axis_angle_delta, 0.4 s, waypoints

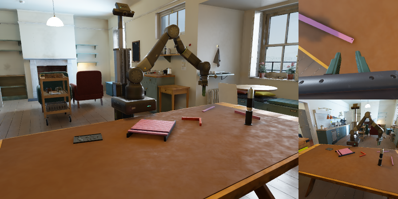R 272 514 143, 1 0 -100, 76 -65 0, 34. Base. Camera 1447 -700 415, -84 50 -19, 51 86 -1

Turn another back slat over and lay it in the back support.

position: -0.2 0.8 0.0; rotation: 0.96 0.28 -0.04 0.2
base: 0.0 0.0 0.0
